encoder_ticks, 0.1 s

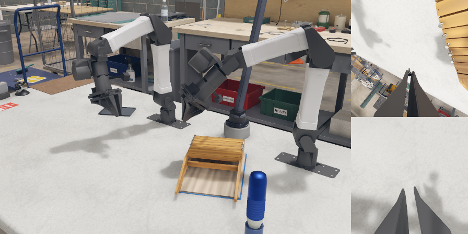R joints -19 2 108 69 66 64, 344 -283 131, 15 38 -91, 98 9 20, 14. L joints 59 -4 113 27 99 45, 263 -46 144, 48 -51 -72, 30 86 -41, 6. Camera 1151 657 618, -71 -59 -38, -64 77 -2
1836,2066,3275,2836,2795,2779,14,2719,2003,3335,2358,3171,2559,6

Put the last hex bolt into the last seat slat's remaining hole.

1760,2078,3274,2822,2825,2788,14,2703,1998,3317,2437,3158,2402,2
